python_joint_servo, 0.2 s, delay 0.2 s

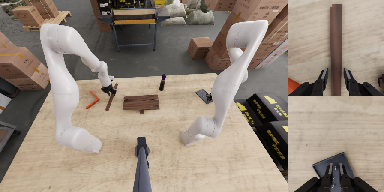R joints -22 40 35 116 -46 36 -91, 360 -616 40, 7 0 -100, 1 100 0, 14. L joints 16 39 9 110 -10 32 12, 482 250 38, 0 0 -100, -22 -98 0, 38. Camera -89 -5 814, 56 -4 -83, -7 -100 0
right.servo_j([-0.377, 0.703, 0.616, 2.023, -0.802, 0.627, -1.597])
right.gripper.move(0.014)
left.servo_j([0.285, 0.676, 0.150, 1.914, -0.182, 0.565, 0.205])
left.gripper.move(0.038)

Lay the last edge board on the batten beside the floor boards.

left.servo_j([0.287, 0.689, 0.147, 1.916, -0.185, 0.552, 0.204])
